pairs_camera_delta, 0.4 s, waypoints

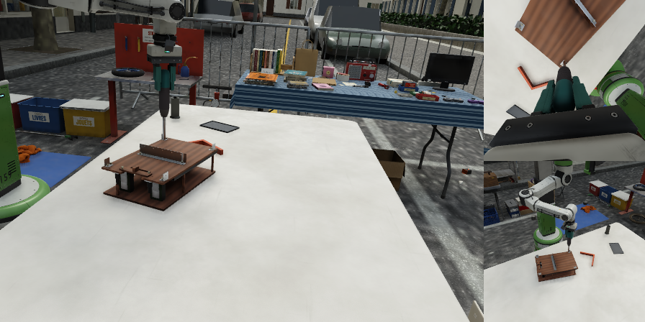R -240 -233 1236, -8 93 37, -87 12 -48, 33. Base. Camera 1266, 7 -93 -36

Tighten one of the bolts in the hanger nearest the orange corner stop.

position x=+0 y=+3 z=+1 rotation rx=+0.1 ry=+0.1 rz=-0.3 grip=-33 | base forward=+0 left=+0 turn_left=+0.0
